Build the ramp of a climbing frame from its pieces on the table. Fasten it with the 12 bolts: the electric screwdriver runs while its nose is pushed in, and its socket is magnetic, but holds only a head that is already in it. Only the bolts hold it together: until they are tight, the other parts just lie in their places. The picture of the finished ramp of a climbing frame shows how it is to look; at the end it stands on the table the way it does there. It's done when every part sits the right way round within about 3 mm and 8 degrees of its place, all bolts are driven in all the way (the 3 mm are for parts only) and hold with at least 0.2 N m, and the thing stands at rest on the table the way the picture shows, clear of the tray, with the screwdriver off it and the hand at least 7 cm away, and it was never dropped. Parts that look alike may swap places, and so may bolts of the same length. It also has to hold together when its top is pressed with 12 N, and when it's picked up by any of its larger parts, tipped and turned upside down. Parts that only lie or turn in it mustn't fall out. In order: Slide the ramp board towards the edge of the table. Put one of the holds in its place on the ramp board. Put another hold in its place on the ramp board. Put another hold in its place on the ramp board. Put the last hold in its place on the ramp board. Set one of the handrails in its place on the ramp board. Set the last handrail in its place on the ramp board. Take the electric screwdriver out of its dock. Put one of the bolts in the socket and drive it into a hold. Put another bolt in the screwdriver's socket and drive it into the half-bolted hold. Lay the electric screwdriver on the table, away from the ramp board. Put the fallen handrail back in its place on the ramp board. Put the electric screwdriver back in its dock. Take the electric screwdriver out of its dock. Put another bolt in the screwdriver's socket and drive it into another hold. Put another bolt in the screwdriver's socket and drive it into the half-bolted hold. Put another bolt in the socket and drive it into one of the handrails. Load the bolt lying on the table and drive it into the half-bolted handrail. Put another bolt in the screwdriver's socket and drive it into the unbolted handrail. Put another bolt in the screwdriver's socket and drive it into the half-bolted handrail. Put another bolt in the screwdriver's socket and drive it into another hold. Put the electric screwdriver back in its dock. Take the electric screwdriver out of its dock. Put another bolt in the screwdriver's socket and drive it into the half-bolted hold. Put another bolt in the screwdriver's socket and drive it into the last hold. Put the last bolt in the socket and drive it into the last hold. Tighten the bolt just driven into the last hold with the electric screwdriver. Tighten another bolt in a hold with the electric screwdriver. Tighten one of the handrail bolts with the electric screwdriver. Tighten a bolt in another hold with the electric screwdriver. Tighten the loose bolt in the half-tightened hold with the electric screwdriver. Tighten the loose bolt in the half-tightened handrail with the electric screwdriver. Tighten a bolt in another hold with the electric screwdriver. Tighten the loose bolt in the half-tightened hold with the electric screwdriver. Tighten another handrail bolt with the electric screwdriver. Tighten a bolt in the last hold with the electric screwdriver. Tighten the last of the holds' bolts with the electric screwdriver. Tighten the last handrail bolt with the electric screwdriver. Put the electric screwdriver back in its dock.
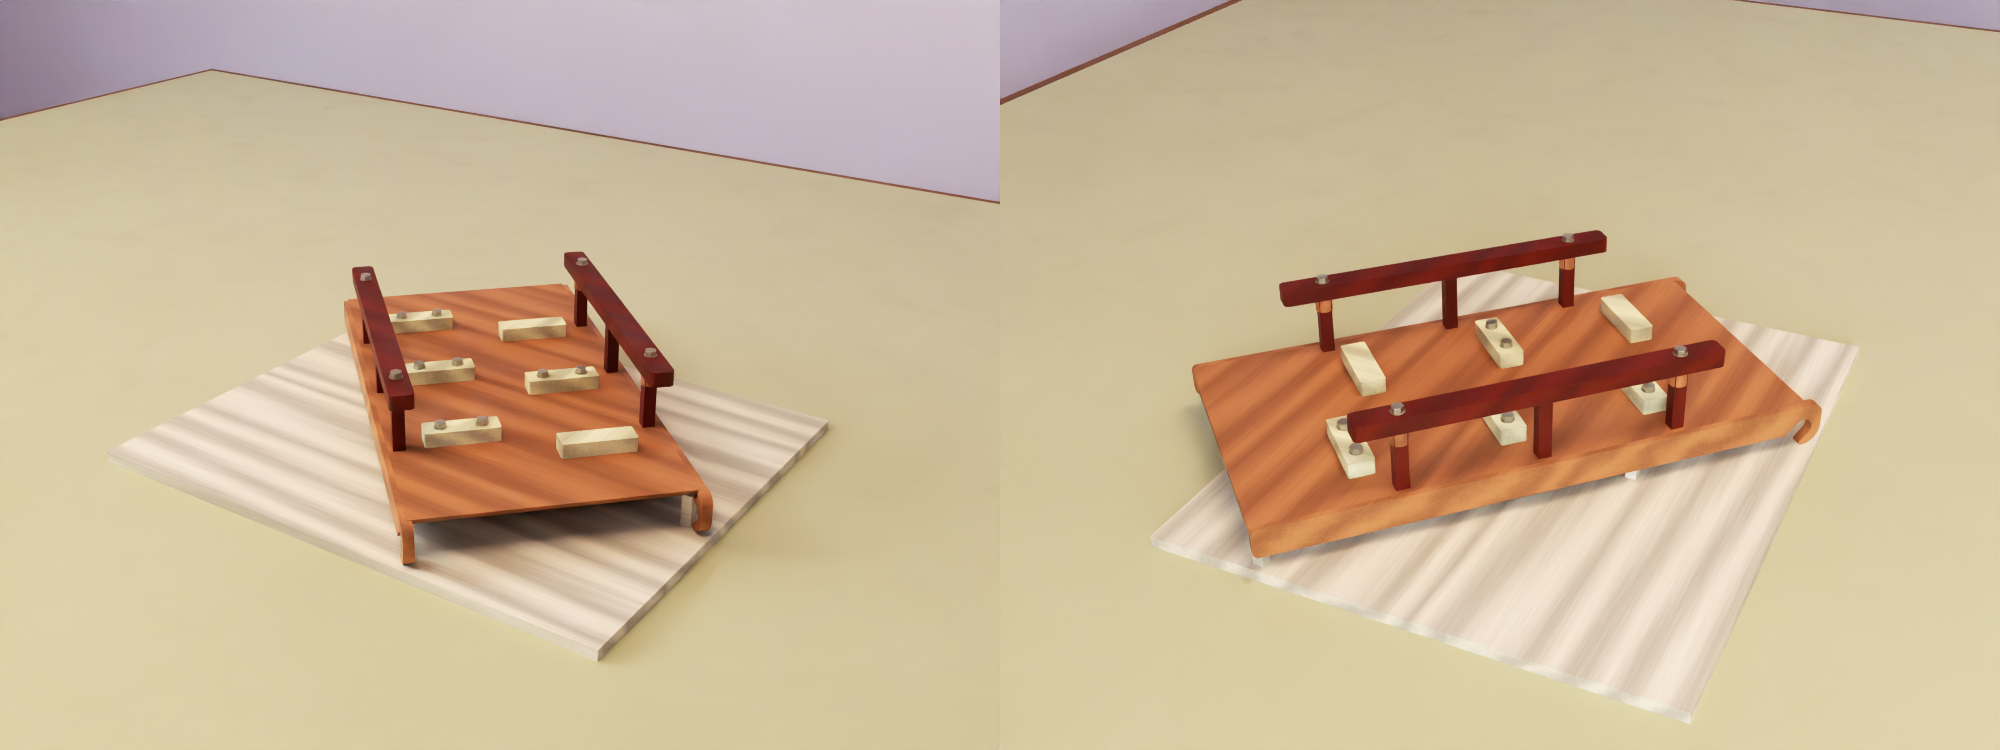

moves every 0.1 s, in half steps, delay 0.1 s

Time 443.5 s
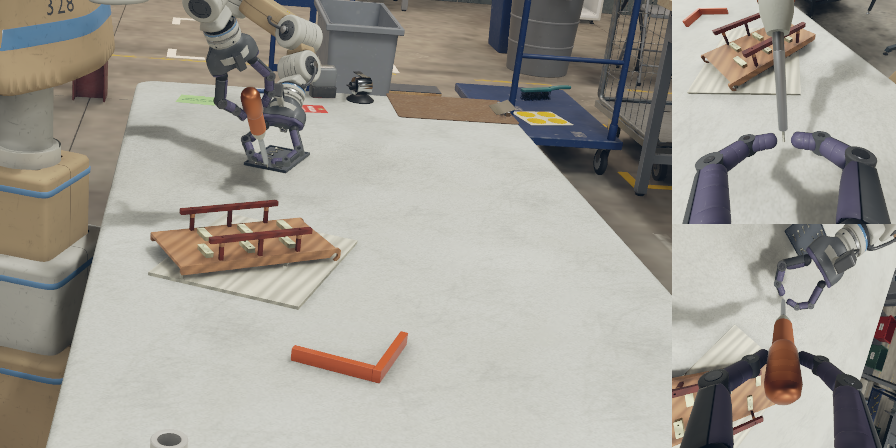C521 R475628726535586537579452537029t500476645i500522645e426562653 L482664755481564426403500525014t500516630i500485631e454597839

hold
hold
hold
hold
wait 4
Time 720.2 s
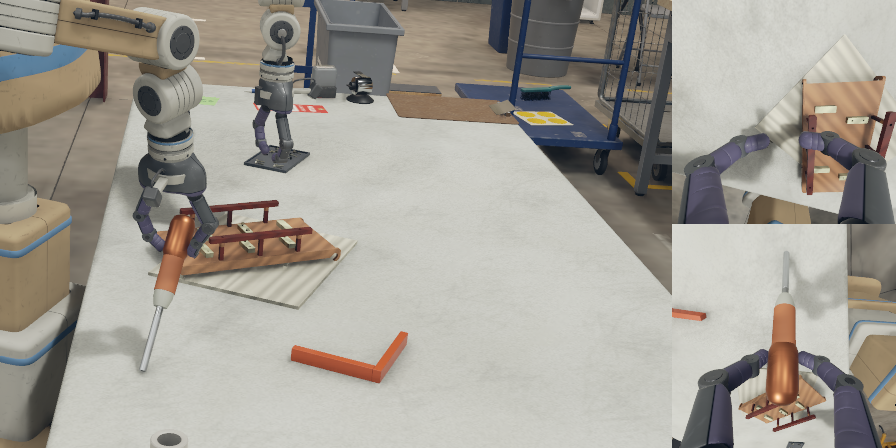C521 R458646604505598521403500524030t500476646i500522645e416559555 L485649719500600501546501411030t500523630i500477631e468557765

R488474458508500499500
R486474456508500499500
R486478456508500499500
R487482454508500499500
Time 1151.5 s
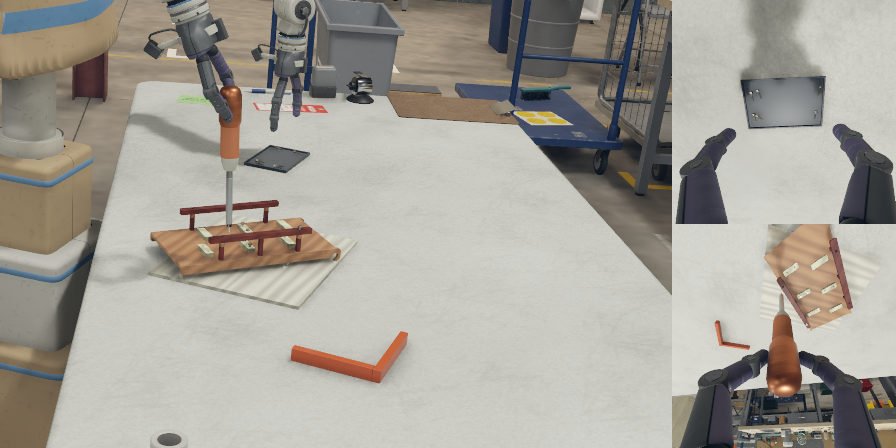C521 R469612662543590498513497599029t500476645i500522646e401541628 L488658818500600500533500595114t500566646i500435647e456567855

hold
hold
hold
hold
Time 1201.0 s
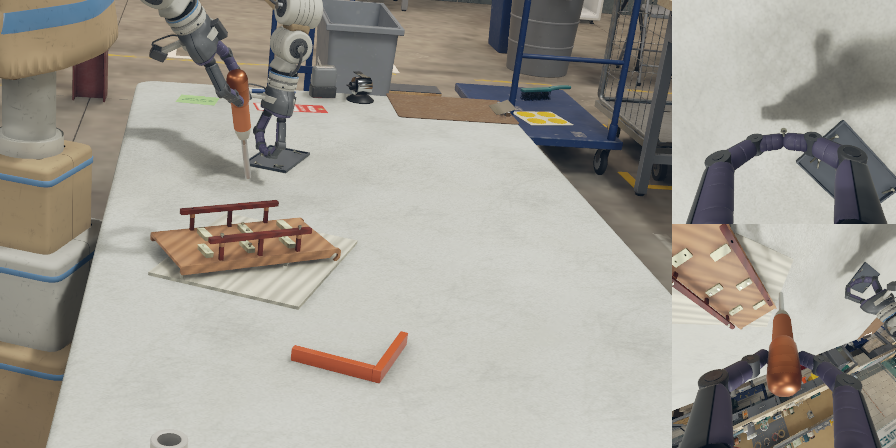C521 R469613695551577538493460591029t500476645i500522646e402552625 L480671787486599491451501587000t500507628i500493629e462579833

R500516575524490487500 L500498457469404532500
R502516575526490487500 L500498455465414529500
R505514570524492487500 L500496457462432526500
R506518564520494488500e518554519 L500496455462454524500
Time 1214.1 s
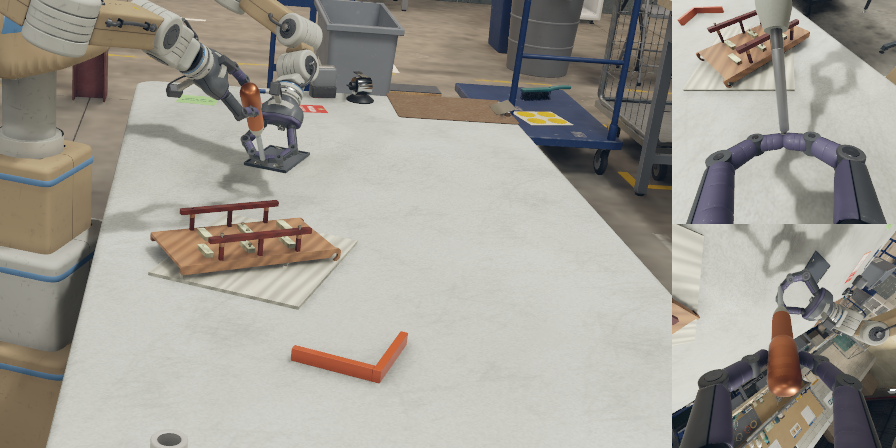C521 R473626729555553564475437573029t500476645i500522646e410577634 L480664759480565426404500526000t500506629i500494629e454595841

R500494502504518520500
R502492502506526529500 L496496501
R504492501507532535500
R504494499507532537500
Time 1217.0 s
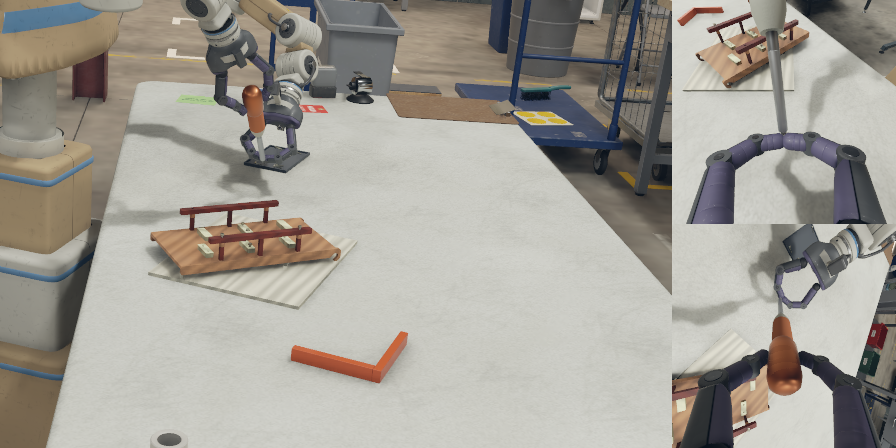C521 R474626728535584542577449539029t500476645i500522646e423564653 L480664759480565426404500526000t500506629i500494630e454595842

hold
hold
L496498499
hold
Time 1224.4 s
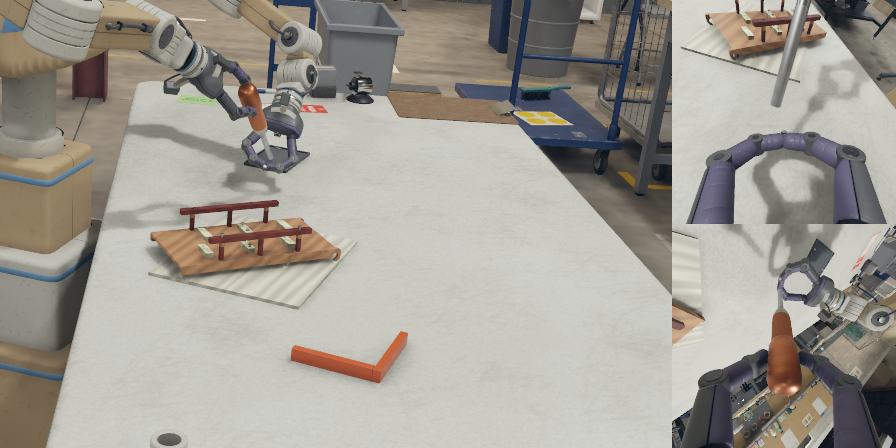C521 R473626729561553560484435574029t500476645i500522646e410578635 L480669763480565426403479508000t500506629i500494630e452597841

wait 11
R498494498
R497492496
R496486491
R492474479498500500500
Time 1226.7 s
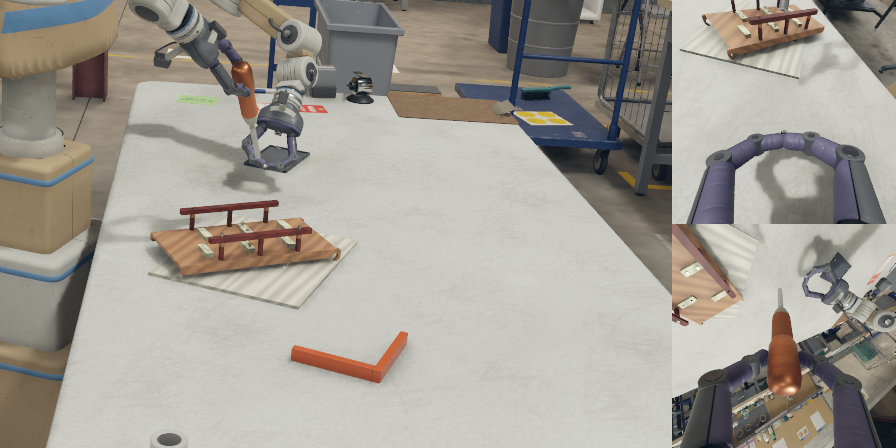C521 R470611708556565551480451585029t500476645i500522646e403558625 L480669765480567429402485513000t500506629i500494630e453596843

R493470432472490505500e483448495 L502496563517548452500
R495472432472490505500 L505494570521554449500
R496474436472492505500 L505496570521556451500
R494476436473492507500 L503498571522560455500
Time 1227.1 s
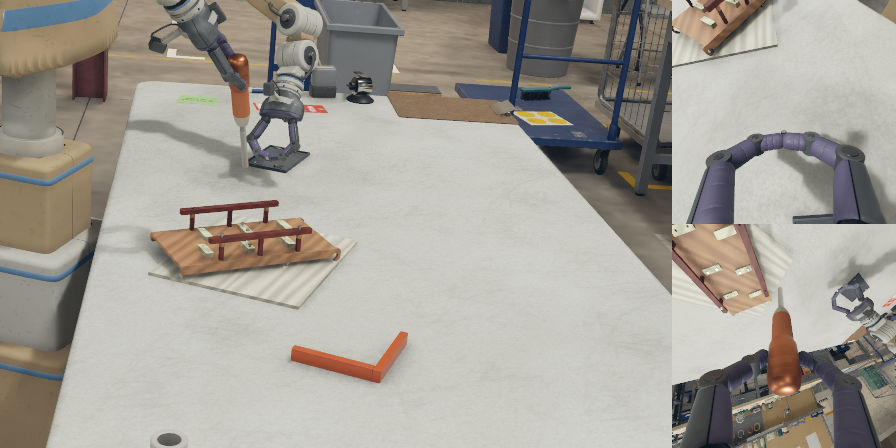C521 R469606694551576541475468591029t500476645i500522646e398548624 L482669778484580443411514544000t500506629i500494630e453588848

R494476438473490507500 L501496569523562459500
R496478436471490508500 L501494569524564463500
R496482438471492508500 L501496571524566467500
R494484446475494509500 L502496573525568469500
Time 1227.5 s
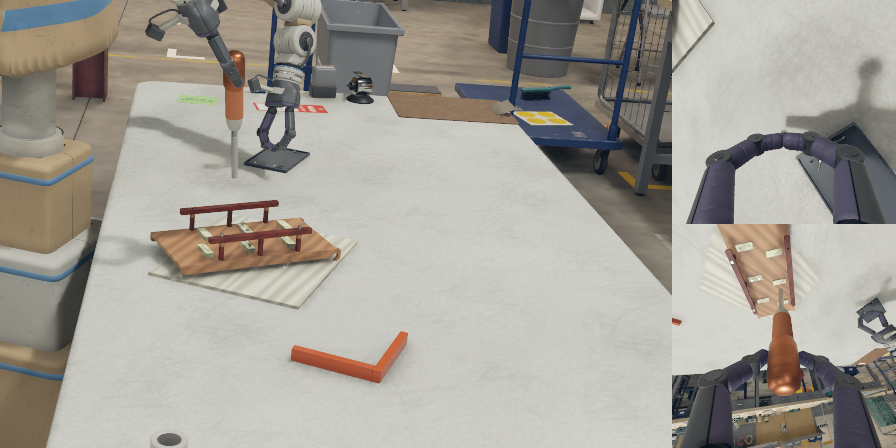C521 R468602680545585529470484594029t500476645i500522646e396541624 L483669793490592462445527579000t500506629i500494630e454581853

R494486456481494508500 L502498573527568472500
R495490474489496504500 L501498571528568476500
R498494488494498501500 L502498567527568481500
R497496496 L503502560526560485500e509482492
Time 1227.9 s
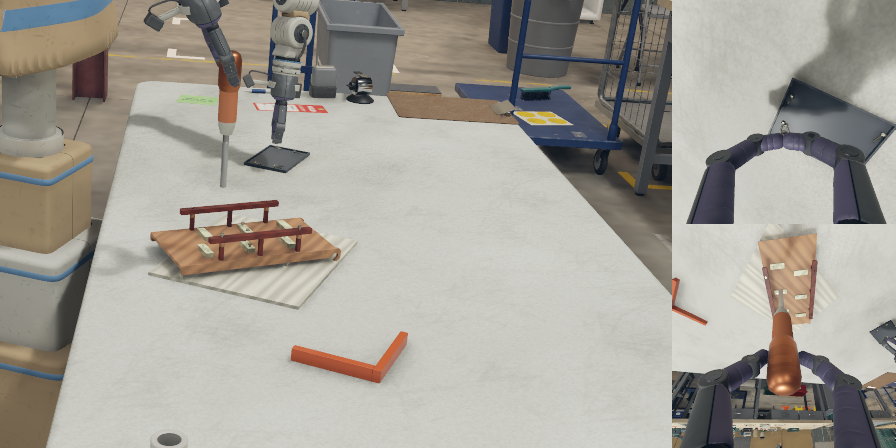C521 R467600671539590519466495594029t500476645i500522646e397537626 L484670808495598483494517598000t500506629i500494630e454576855

R496496499498500500500 L501512549522550490500
L500526531515532495500
L497538517508516499500
R498496500 L497540505504506499500
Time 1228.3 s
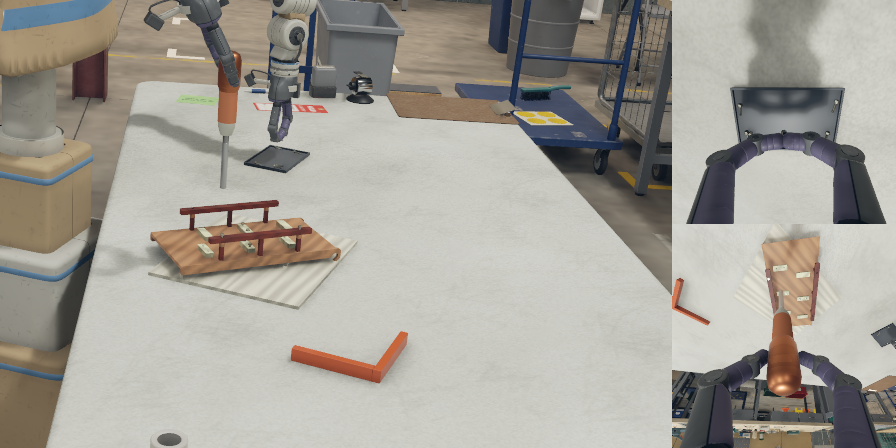C521 R467600671539590518466496594029t500476645i500522646e397536626 L485672818500600498528502596000t500506629i500494630e455574854

L498536500
L498526498
L498516498
L498506498
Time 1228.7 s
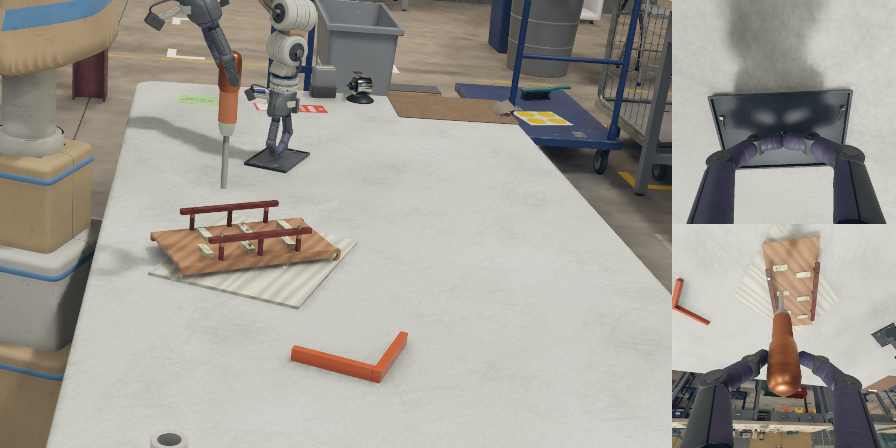C521 R467600671539590517466496594029t500476645i500522646e397536626 L485680820500600500533500594000t500506629i500494630e455579851

L498502500i500504497
Li500501499
Lt500501500i500499500
Lt500504500i500496500
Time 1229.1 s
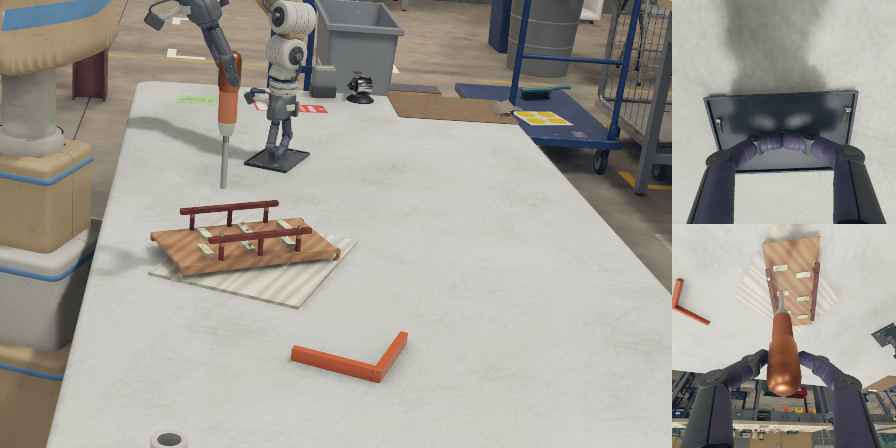C521 R467600671539590517466496594029t500476645i500522646e397536626 L485682820500600500533500595000t500506629i500494630e455579851

hold
Lt500503500
Lt500502500
Li500499501
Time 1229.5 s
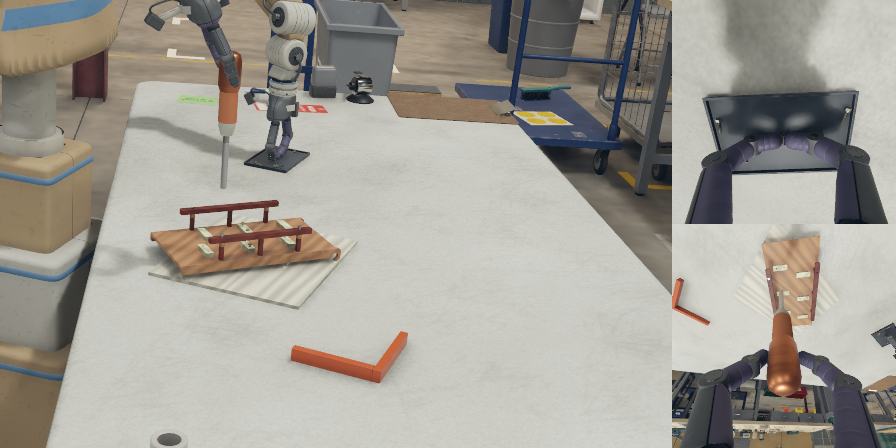C521 R467600671539590517466496594029t500476645i500522646e397536626 L485682820500600500533500595002t500509629i500490630e455579851

Lt500503501i500498501
hold
Li500497500
Lt500501500
L498496498i500499500
L498492498
L498486500
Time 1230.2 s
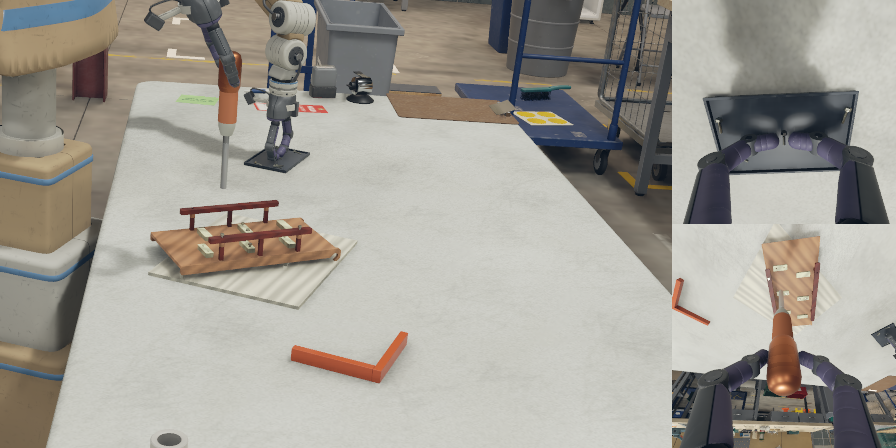C521 R467600671539590517466496594029t500476645i500522646e397536626 L485682820500600500532500595009t500513630i500487630e455579851

L498478500
L498472500
L498468498
L500470498
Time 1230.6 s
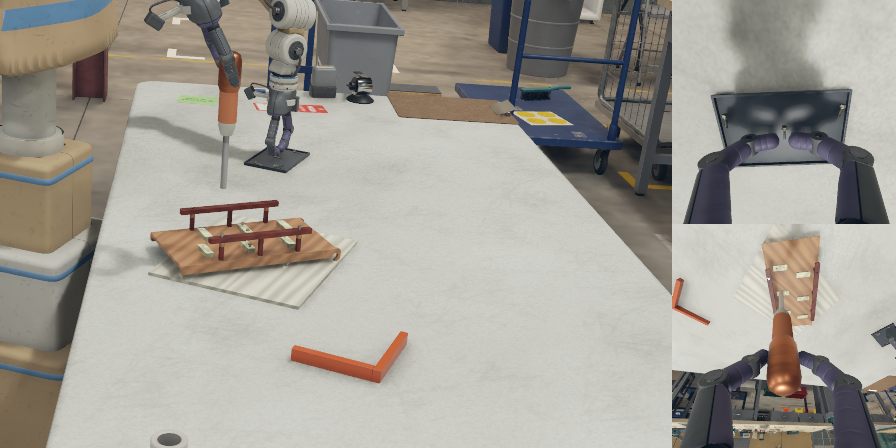C521 R467600671539590517466496594029t500476645i500522646e397536626 L485678820500600500532500595009t500513630i500487630e455577852

L500476498
L498484500
hold
hold
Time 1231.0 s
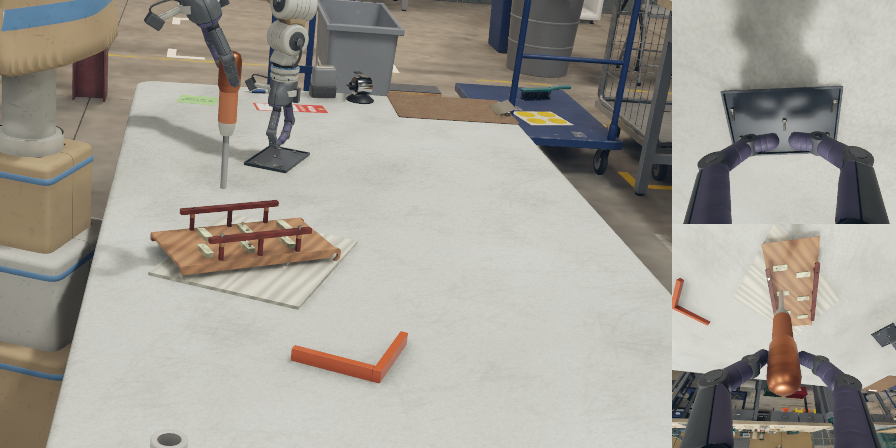C521 R467600671539590517466496594029t500476645i500522646e397536626 L486674819500600500532500595009t500513630i500487630e455575853

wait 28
L498498498
hold
L500500498500502498500
L502500500
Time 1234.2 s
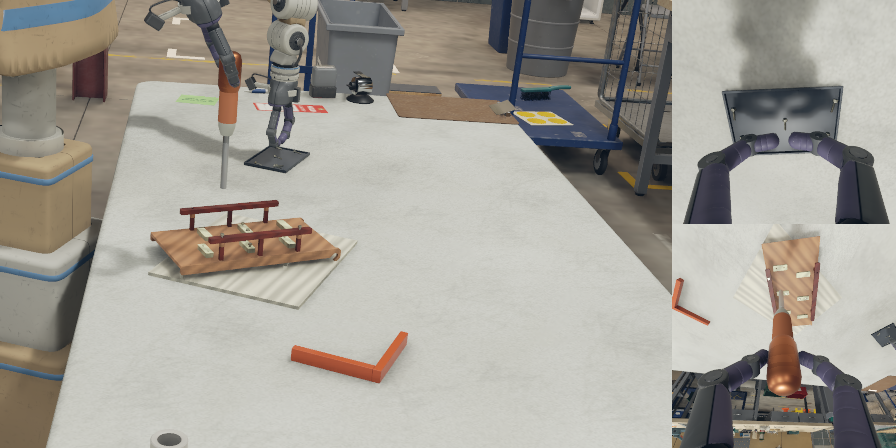C521 R467600671539590517466496594029t500476645i500522646e397536626 L486674819500600500533500595009t500513630i500487630e455575853

L500500500
hold
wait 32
L498502500
L498508500
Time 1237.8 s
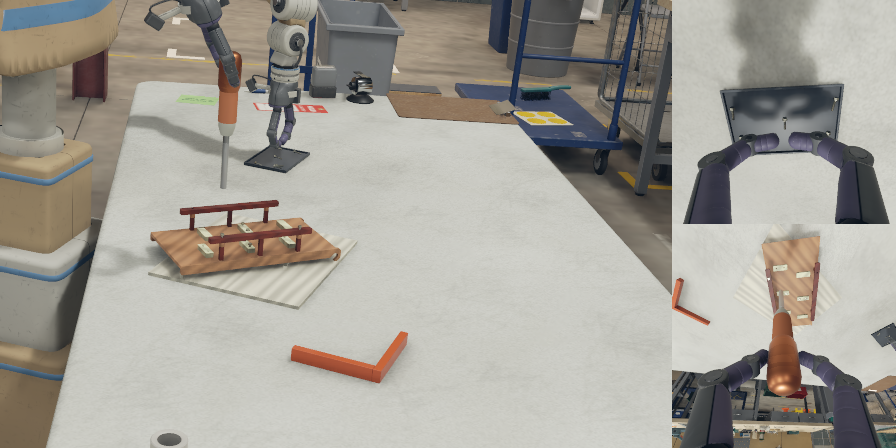C521 R467600671539590517466496594029t500476645i500522646e397536626 L486674819501600500533500594009t500513630i500487630e455576853

L498518500
L498526500
L498530498500502500500
L498524498
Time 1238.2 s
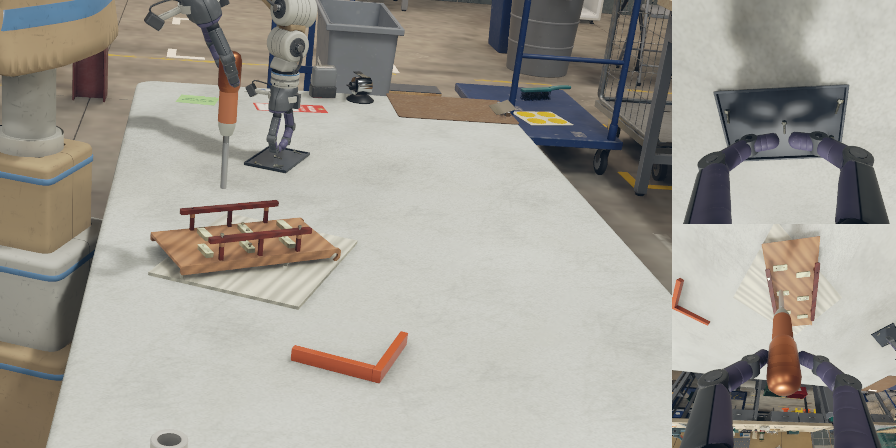C521 R467600671539590517466496594029t500476645i500522646e397536626 L486677819500600500533500594009t500513630i500487630e455578852

L498514500
L498506500
L498502500t500499500i500502500
L498504500t500497499i500505498
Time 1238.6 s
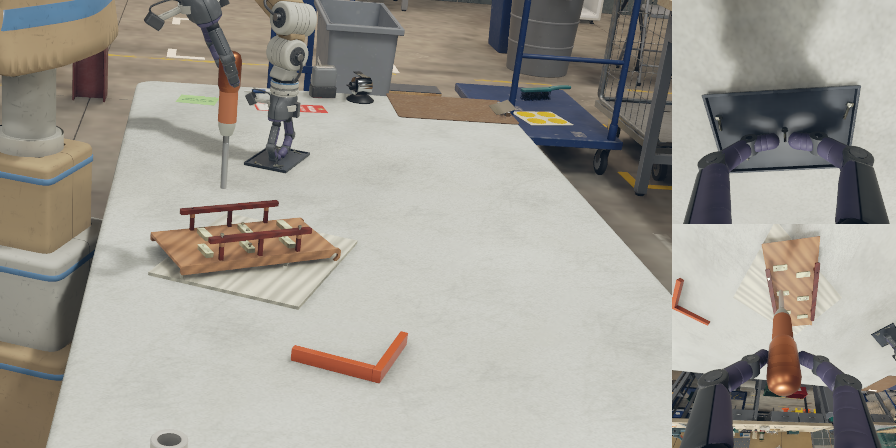C521 R467600671539590517466496594029t500476645i500522646e397536626 L486682819500600500534500594008t500513629i500488630e455580850

Lt500495498i500508497
Lt500495498i500507497
Lt500494498i500508496
Lt500497500i500504499
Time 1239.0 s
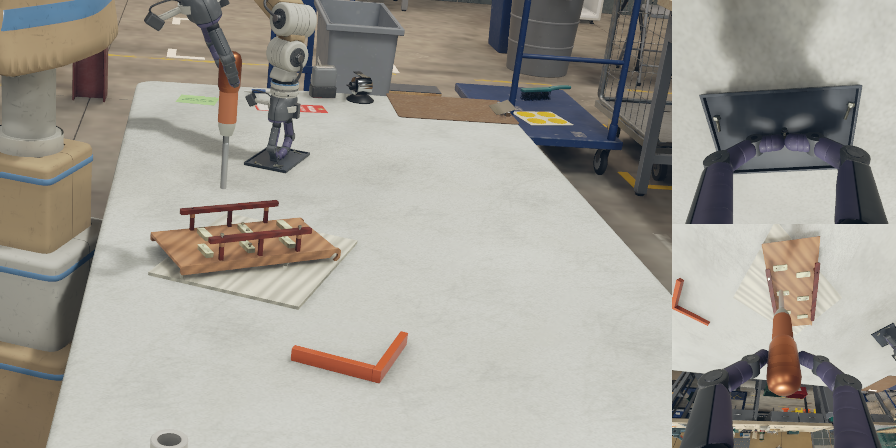C521 R467600671539590518466496594029t500476645i500522646e397536627 L486683819501600500534500594000t500509627i500493627e455580850

L496502501t500495499i500507497
Lt500495498i500509496
Lt500494497i500509495
L496504501t500493497i500510494
hold
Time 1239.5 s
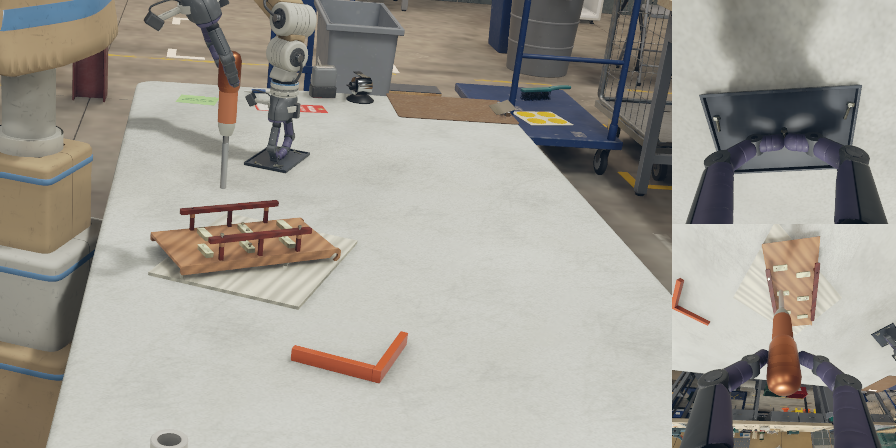C521 R467600671539590518466496594029t500476645i500522646e397536626 L487682819501600500534500594000t500508628i500493628e455580850

hold
L496502501
L496498501
L496492501
R497496505 L496488499
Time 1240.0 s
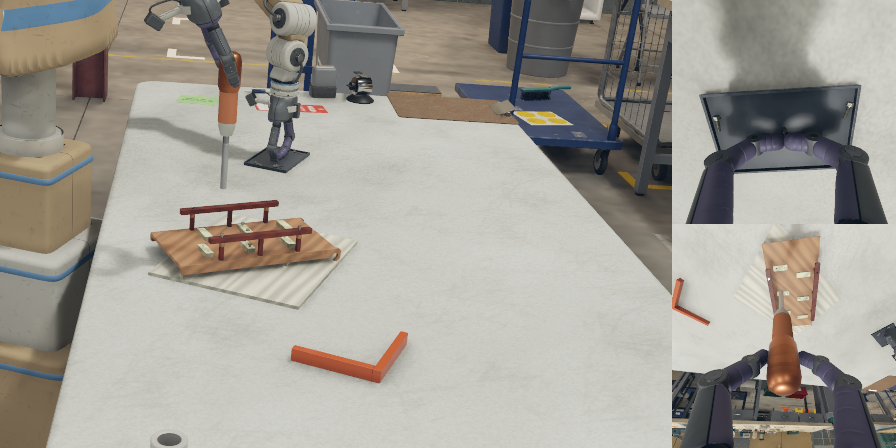C521 R467600671539590518466496594029t500476645i500522646e397536627 L486682819501600500534500594000t500508628i500493628e455580850

R496496511504502497500 L496486499i500511494
R498498521509504496500 L498486500
R498502535515506495500 L498480498500496500500e507486497
R499508549521506492500e501522494 L497470493500490500500
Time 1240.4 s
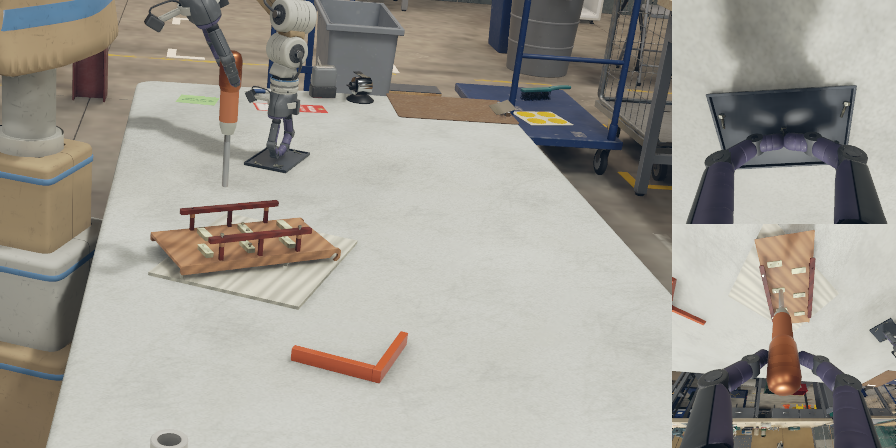C521 R468601674541589520468493594029t500476645i500522646e397537626 L486680819501600500534500594000t500507628i500494629e455579851

R499512559527508491500 L494462477500472502500
R500512563529510490500 L492462457499448504500
R500514565529510492500 L492470438498424511500
R501518567529510492500 L494480426498406521500
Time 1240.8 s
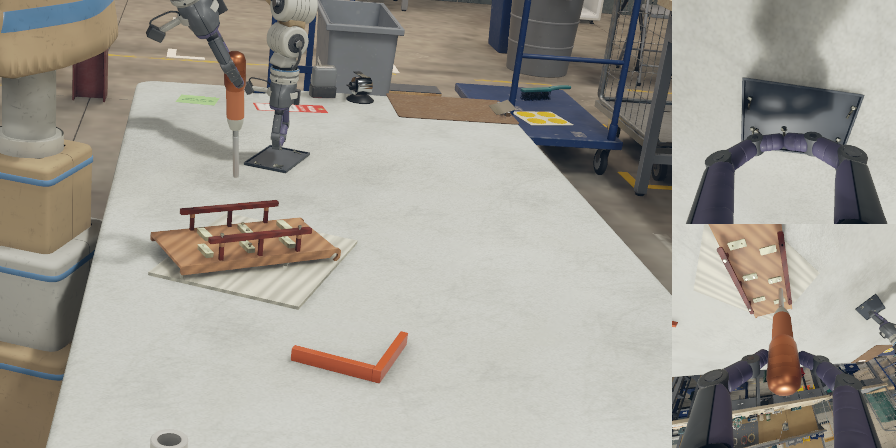C521 R468603685546583531472480594029t500476645i500522646e397542625 L486674815500600500515501599000t500507629i500494629e457576850

R501520567529508492500 L496488423493396530500e526508434
R499524569531508494500e515544501 L495490422486390535500
R499526571531508494500 L495490422480388536500
R501526569529510494500 L492492424474390535500
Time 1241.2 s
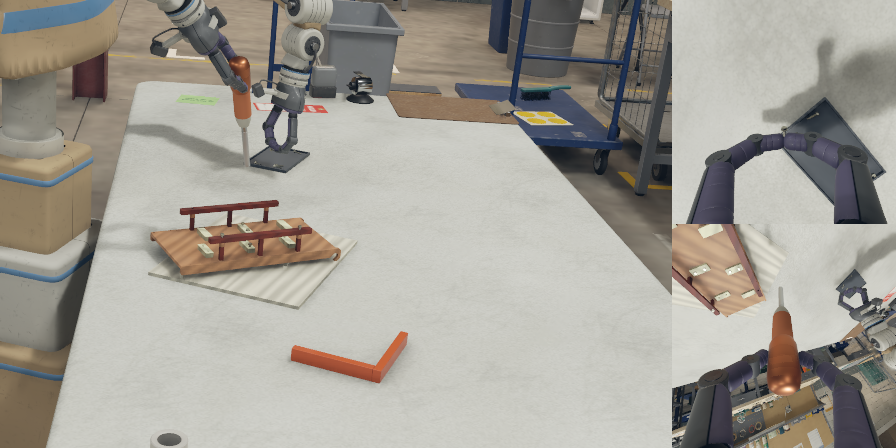C521 R470609701553572545478460589029t500476645i500522646e400551625 L484671797483597486438500579000t500507628i500494629e461578839

R501528571529510494500 L490494425468396535500
R502528573530508496500 L490494427463408531500
R503530571528506497500 L490494427460430528500
R504532564524506497500 L490494425460454524500i500510493
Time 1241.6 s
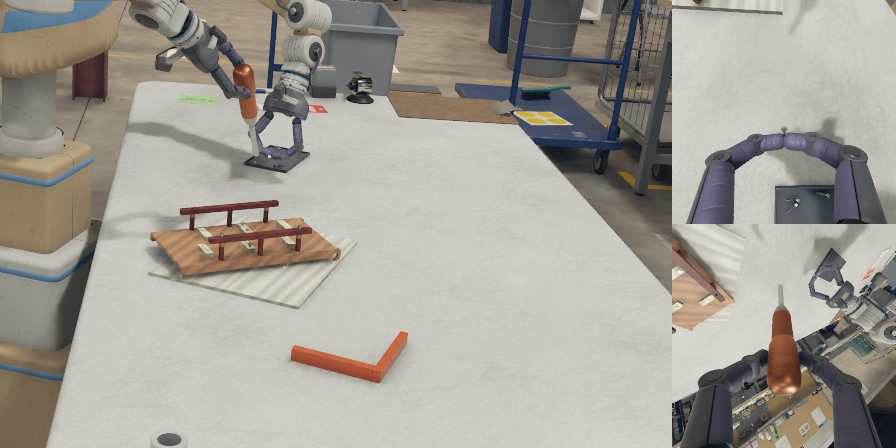C521 R471615716558560555482444581029t500476645i500522646e405562627 L482670780481586452403491522000t500507628i500494629e457587843

R505536556518504497500 L491496429461472520500
R506536544510502498500e520544529 L492496438466486515500
R504532534506502499500 L491496455474492511500
R500524522 L493498475485496505500
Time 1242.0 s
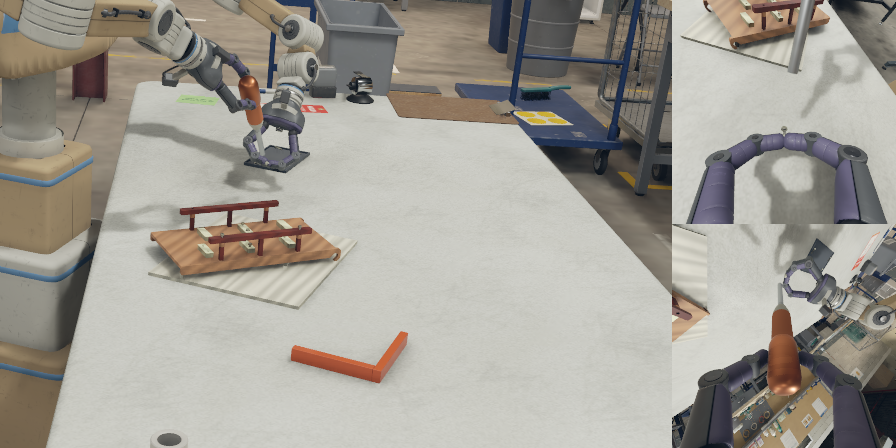C521 R473623727560554559483436575029t500476645i500522646e409574633 L481669765481569430402481508000t500507628i500494629e453596843

R499514515 L494498489
R498506509 L497498496498500500500
L498496498498500500500
R498498498
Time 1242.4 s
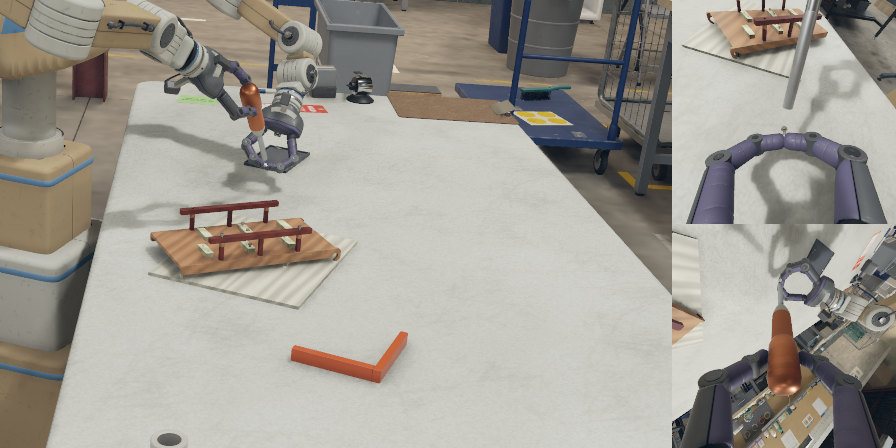C521 R473626730560553559484435574029t500476645i500522646e411578635 L481669763480565426403479508000t500507628i500494629e452598841

hold
hold
hold
hold
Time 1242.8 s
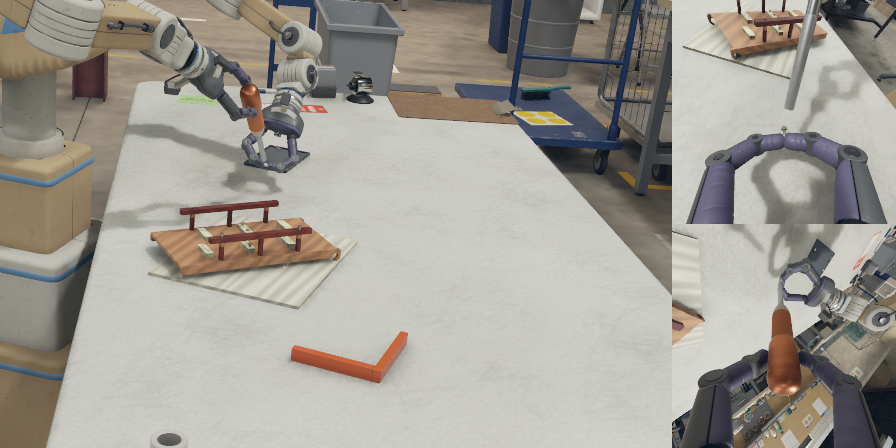C521 R473626730560553559484435574029t500476645i500522646e411578636 L480669763480564426403479508000t500507628i500494629e452598841

hold
hold
hold
hold
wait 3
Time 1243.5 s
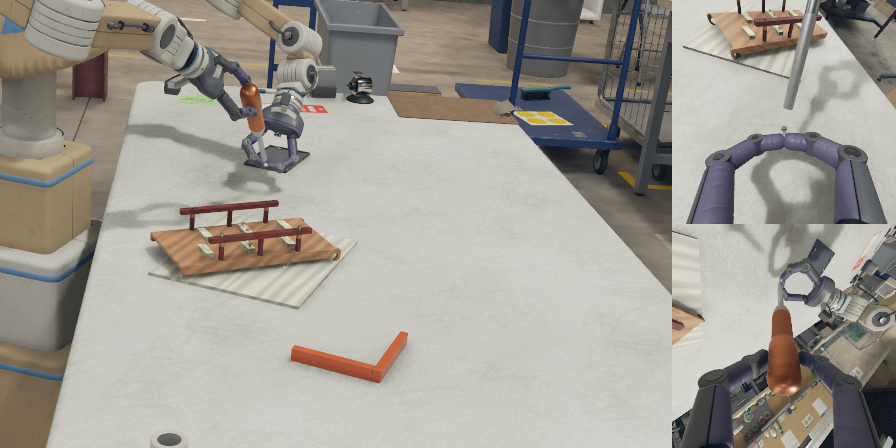C521 R473626729560553559484435574029t500476645i500522646e411578635 L480669763480564426403479508000t500507628i500494629e452598841

hold
hold
hold
hold
hold
hold
hold
hold
hold
hold
hold
Li500511492
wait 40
Lt500495497
hold
hold
hold
hold
hold
hold
hold
L497494496
L497492493
L495486487
L495484485
L495484487
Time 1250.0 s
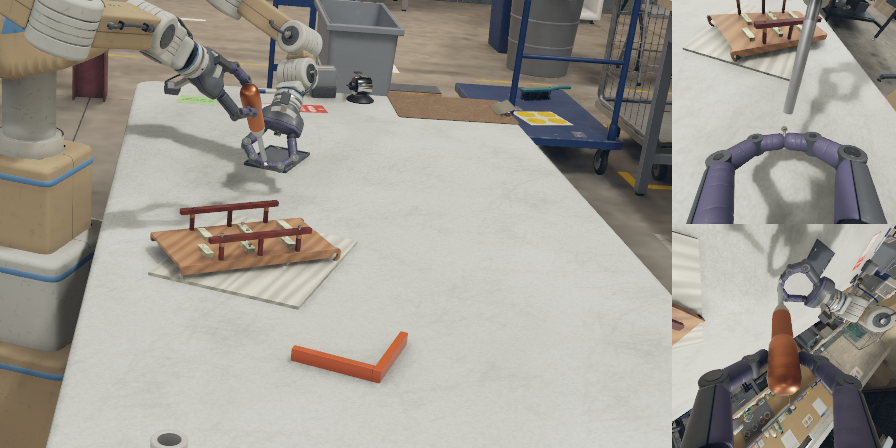C521 R473626729560553559484435574029t500476645i500522646e411578636 L480668762480565426403479508000t500507628i500494629e452598841

L496486491
L497488493
L495490495
L495492497
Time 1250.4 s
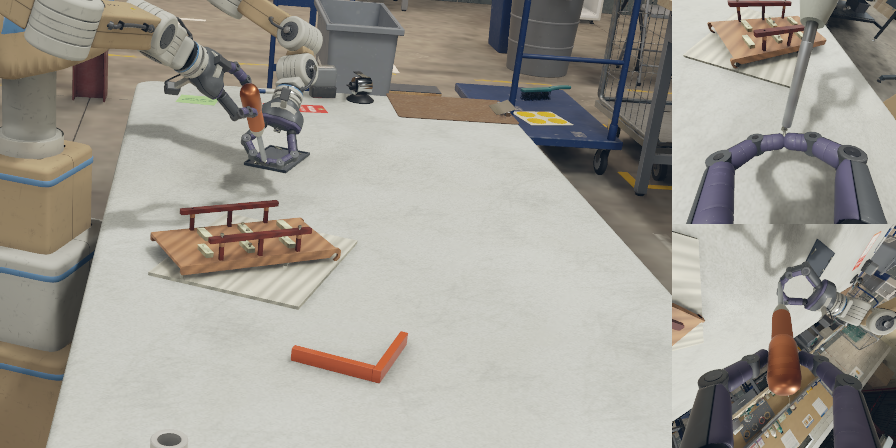C521 R473626729560553559484435574029t500476645i500522646e411578636 L480666760481565426402479508000t500507628i500494629e453598841

L496494499
hold
hold
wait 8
L498496498500502498500
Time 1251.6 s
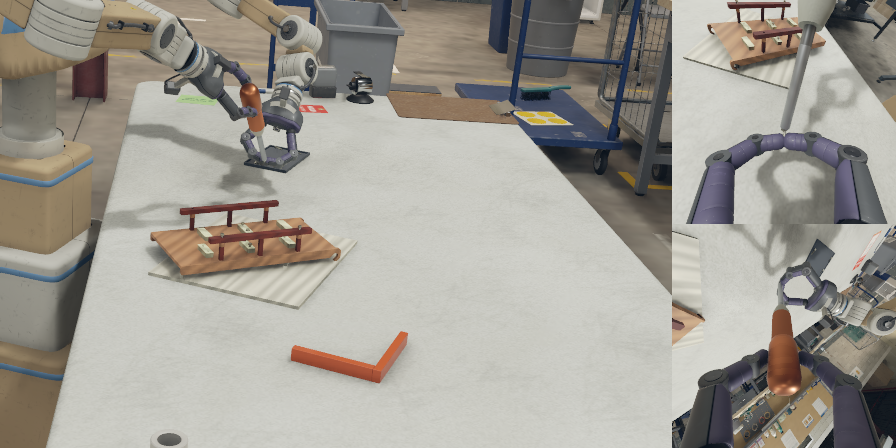C521 R473626729560553559484435574029t500476645i500522646e411578635 L480666759480564426403479508000t500507628i500494629e452598841

L498496498499504494500
L498496498498508490500
L498496498497512486500
L498496498497516482500
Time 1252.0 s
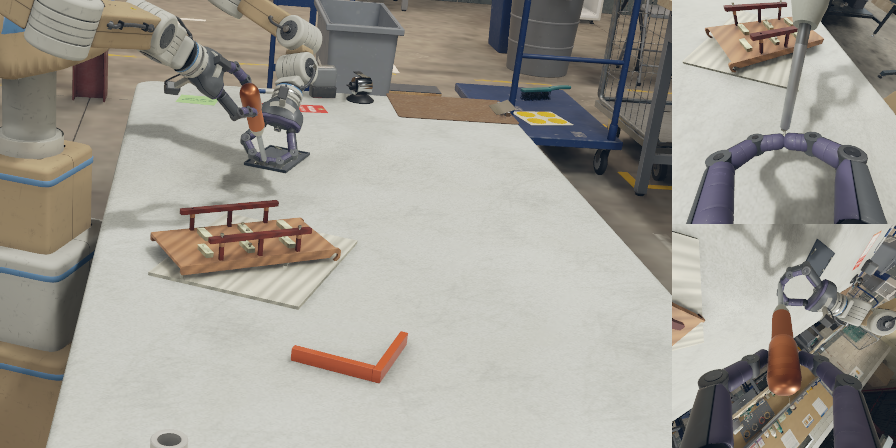C521 R473626729560553559484435574029t500476645i500522646e411578635 L480666759480565426402484512000t500507628i500494629e453597841

L498496498497516482500
L500496498495514483500
L500496498495512485500
L498496498498510488500
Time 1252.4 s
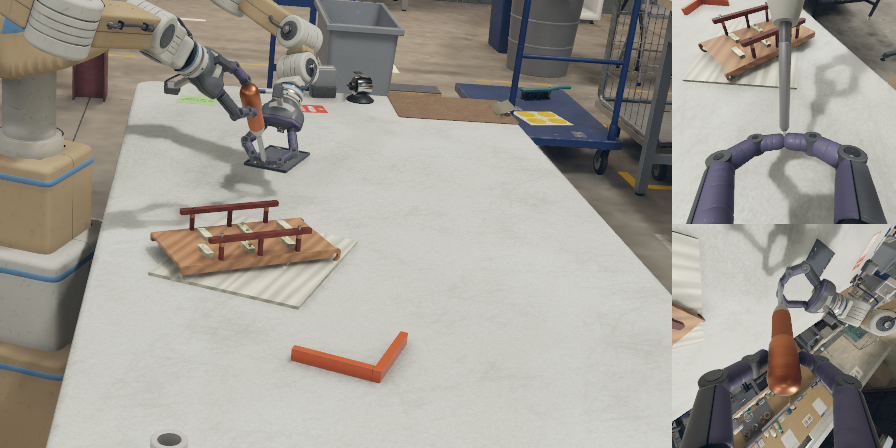C521 R473626729560553559484435574029t500476645i500522646e411578635 L480666759480564426403496522000t500507628i500494629e453597841

hold
L498494498500502498500
hold
hold
L496496499
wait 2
